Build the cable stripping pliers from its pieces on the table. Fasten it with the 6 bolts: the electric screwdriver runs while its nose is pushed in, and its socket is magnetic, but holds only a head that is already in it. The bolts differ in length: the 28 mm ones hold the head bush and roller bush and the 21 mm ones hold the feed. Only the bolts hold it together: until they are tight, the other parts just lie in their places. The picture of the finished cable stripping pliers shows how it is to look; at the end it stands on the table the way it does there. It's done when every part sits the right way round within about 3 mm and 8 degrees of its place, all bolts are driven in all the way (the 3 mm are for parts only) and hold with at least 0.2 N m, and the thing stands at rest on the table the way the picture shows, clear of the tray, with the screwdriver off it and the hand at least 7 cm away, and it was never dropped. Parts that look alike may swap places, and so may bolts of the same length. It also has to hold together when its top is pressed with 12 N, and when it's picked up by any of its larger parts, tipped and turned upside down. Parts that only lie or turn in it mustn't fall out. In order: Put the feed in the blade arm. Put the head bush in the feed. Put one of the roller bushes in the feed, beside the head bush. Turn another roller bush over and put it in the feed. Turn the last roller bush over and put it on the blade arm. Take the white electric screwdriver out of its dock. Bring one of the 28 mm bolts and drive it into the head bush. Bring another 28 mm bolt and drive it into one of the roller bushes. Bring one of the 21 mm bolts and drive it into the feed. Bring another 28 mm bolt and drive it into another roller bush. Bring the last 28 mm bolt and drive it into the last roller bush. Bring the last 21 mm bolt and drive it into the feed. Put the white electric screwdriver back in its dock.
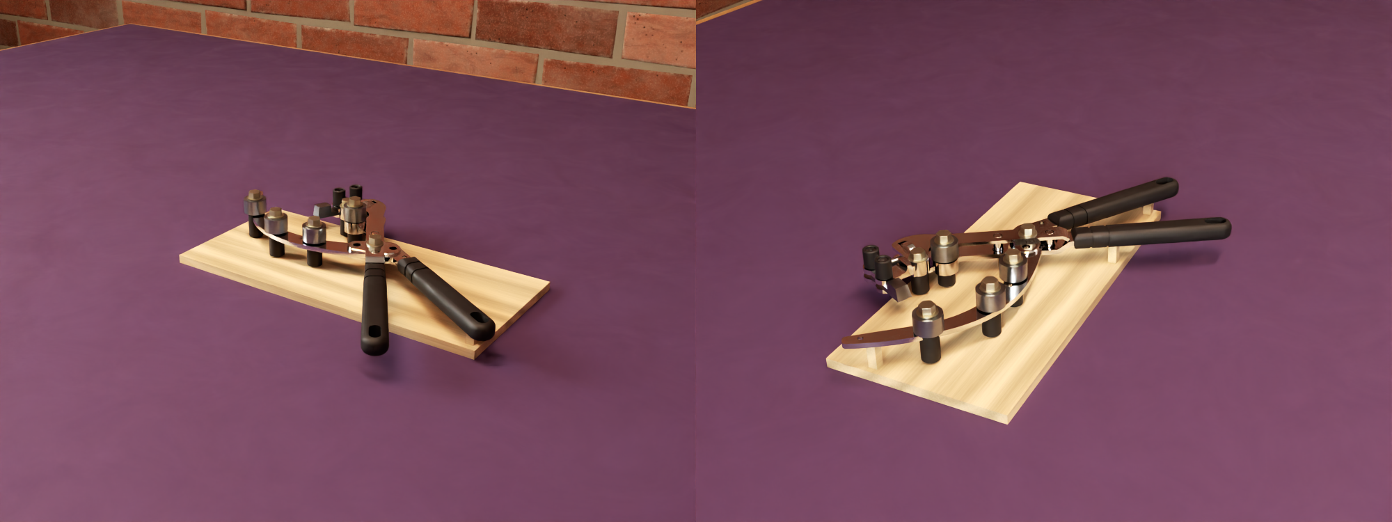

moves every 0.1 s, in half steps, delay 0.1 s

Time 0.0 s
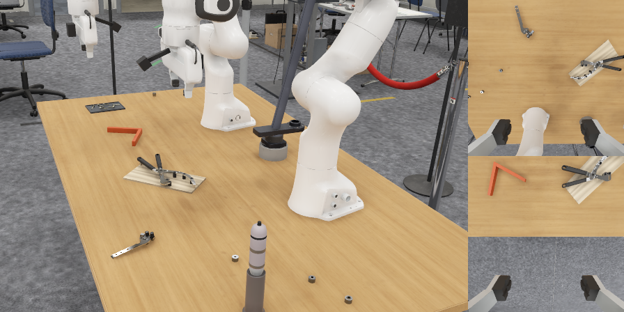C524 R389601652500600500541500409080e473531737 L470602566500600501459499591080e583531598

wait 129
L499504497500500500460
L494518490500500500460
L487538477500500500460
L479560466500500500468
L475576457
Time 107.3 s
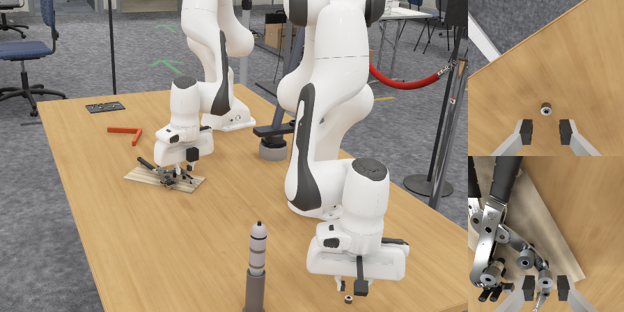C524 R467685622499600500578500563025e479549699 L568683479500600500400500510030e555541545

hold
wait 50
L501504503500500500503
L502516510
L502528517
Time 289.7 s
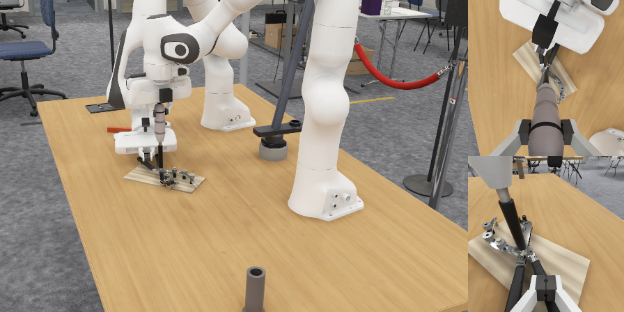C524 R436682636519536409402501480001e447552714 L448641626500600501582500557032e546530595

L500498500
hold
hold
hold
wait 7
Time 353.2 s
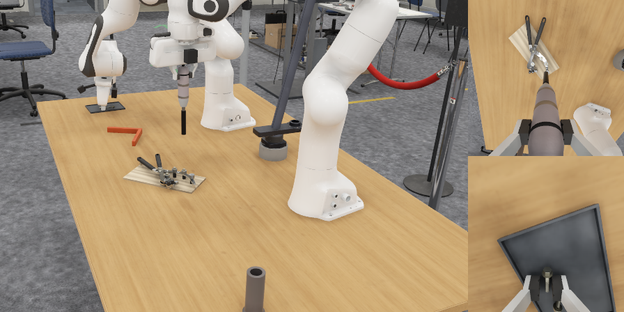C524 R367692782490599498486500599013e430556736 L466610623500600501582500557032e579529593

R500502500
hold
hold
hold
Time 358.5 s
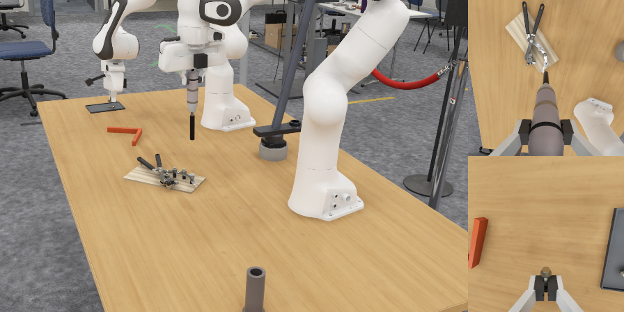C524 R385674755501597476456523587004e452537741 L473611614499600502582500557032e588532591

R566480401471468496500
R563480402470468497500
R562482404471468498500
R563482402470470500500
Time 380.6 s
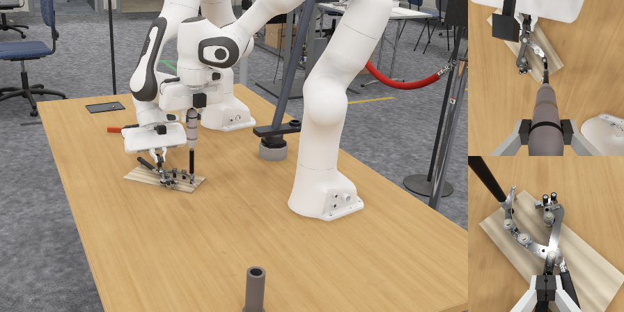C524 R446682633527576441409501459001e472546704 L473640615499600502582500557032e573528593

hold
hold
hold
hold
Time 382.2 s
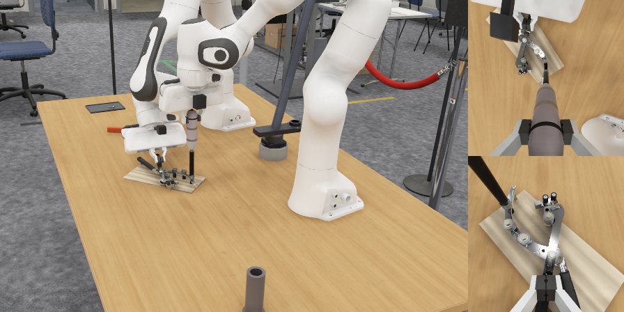C524 R446682633527576441409501459001e472546704 L473641615499600502582500557032e572528593

hold
L502508501
L503510499
hold
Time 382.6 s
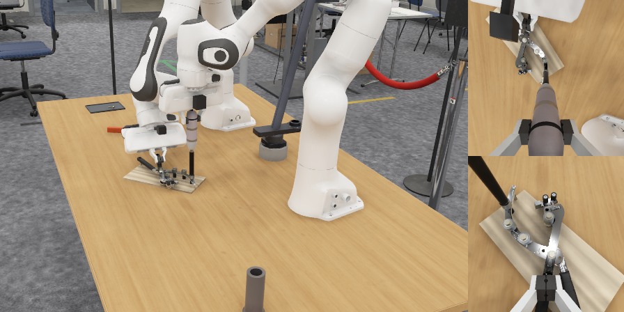C524 R446682633527576441409501459001e472546704 L473641615499600502582499557032e572528593

hold
L500508500
hold
hold
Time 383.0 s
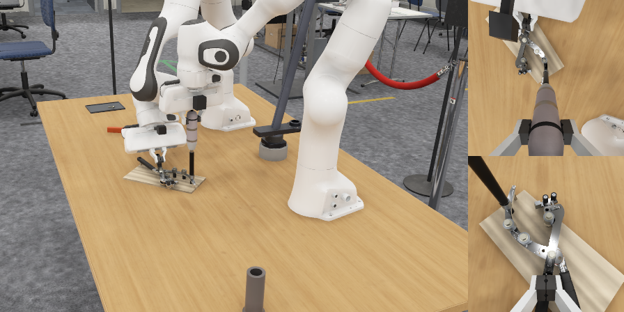C524 R446682633527576441409501459001e472546704 L473641615499600502582499557032e572528593

hold
hold
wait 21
R500502500
hold
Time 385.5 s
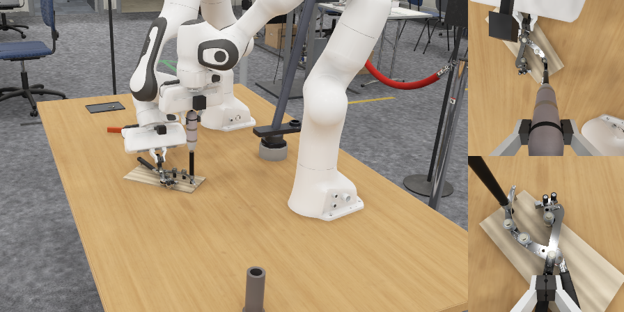C524 R446682633527576441409501459001e472546704 L473641615499600502582499557032e572528593

R500504500
hold
R500504500 L503504499
L503502499e499500493
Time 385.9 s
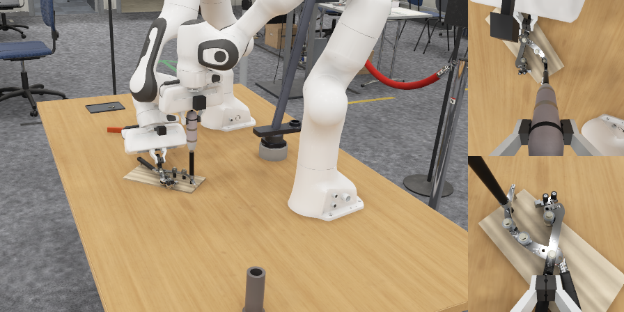C524 R446683633527576441409501459001e472546704 L473641615499600502582499557032e572528593

R500504500 L503502499
L500502500
R500504500 L500500500
L500498500
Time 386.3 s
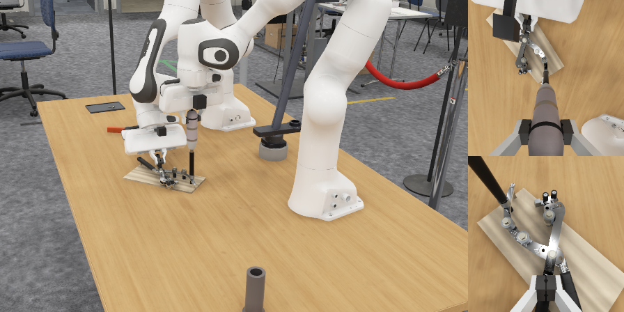C524 R446684633527576441409501459001e472547704 L473640615499600502582500557032e572528592

R499504502 L503496499
R500506500 L500492500
L500484500
R500508500 L500472500
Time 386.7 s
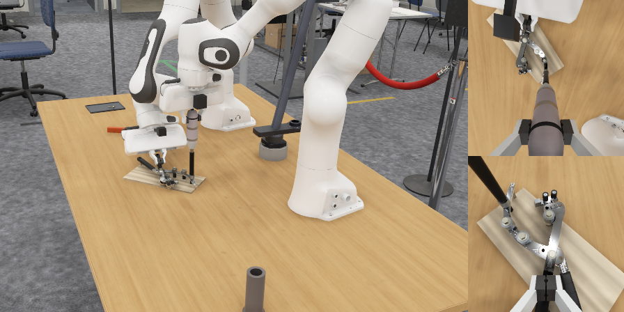C524 R446684633527576441409501459001e471547704 L473640615499600502582500557032e573528592

L500460500
L500448500
L497424501
R500496500 L498410499
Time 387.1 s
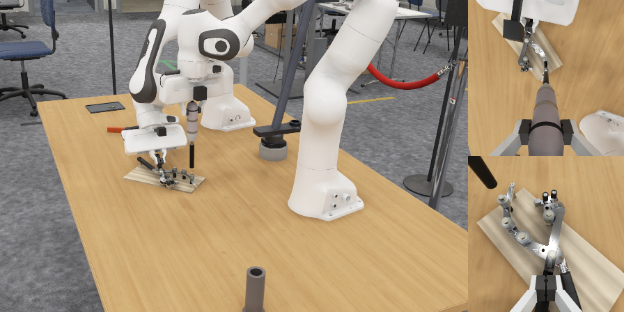C524 R446684633527576441409501459001e471547704 L473633615499600502582500557032e578529591

R500470500 L498408499
R500442504 L500422500
R496430516501498503500 L500444500
R494440537502494505512 L500464500
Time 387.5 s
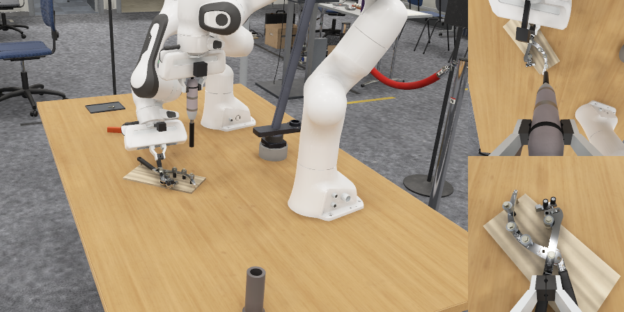C524 R446678633527576441409501459001e473543708 L473615615499600502582500557032e587531590

R489450564504490509500 L500482500
R485460587505486512500 L500488500
R479464600506482514500
R472468608506482514500
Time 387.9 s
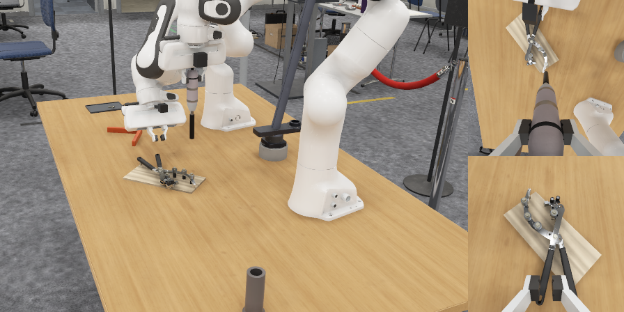C524 R444667645526579444412496453013e476535722 L473610615499600502582500557032e588532589

R467472609507482513500
R462476609509480514500
R454480607509480514500
R448482606509480514500
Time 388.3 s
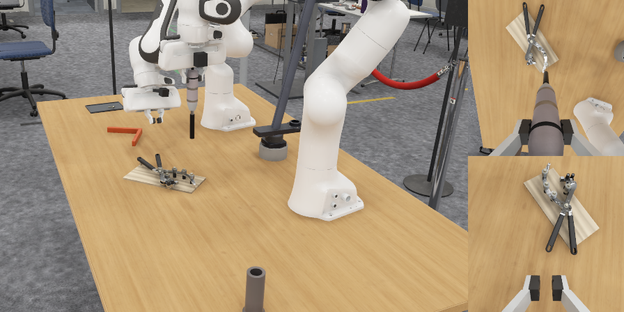C524 R438661668525583451420490441013e479529741 L473610615499600502582500557032e588532589

R448486606509478514500
R448488606509478514500
R446492605510480512500
R445496604510480512500
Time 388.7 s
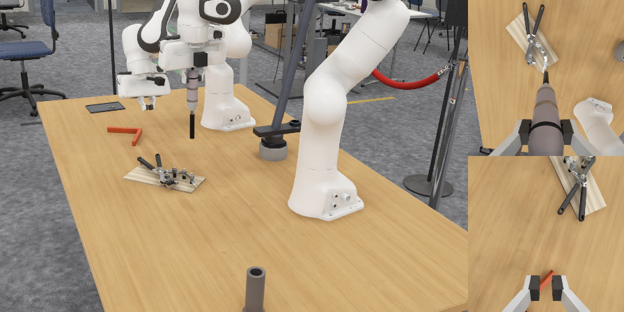C524 R428657690524588459431486429013e483528755 L473610615499600502582500557032e588532589

R442502605510480512500
R442506605508480511500
R442508605509480509500
R442510605509480509500
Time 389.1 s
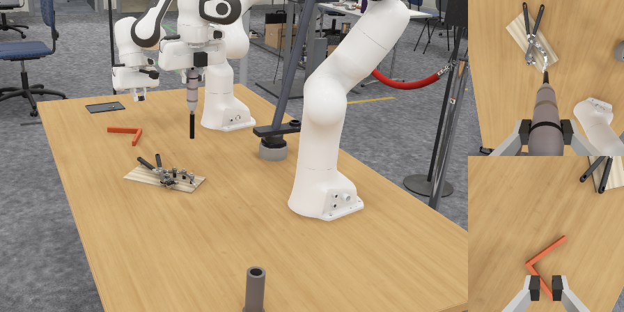C524 R417657712522592467443484419013e484528760 L473610615499600502582500557032e588532589

R442512605509480509500
R444516606509480509500
R445522604511480508500
R445528604511478508500
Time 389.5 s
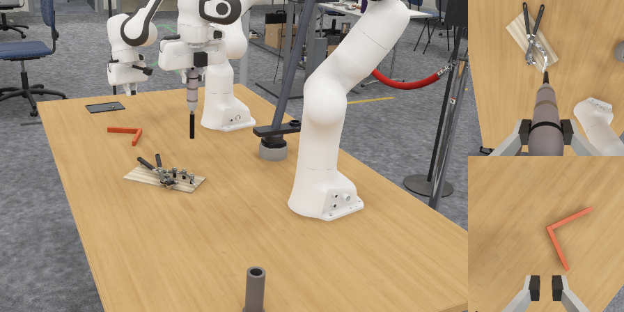C524 R406659733520595475457486411013e479528759 L473610615499600502582500557032e588532589

R447530603511478508500
R447530603510478507500
R444534602510478507500
R440538600510478507500e418530459
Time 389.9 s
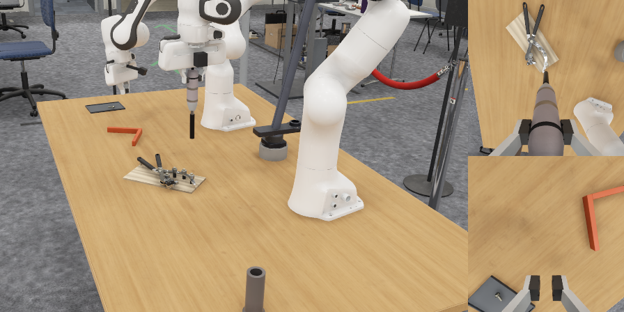C524 R396665755518597484473490404013e468530754 L473610615499600502582500557032e588532589

R436542595511478506500
R432544586511480506500
R428548580511480506500
R433548571509482505500
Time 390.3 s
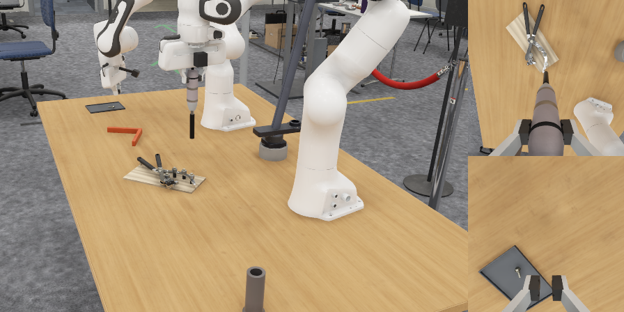C524 R383673774516598493489495401013e450538747 L473610615499600502582500557032e588532589

R446546555507486504500
R465544536505492503500
R483544518504496502500
R494536508
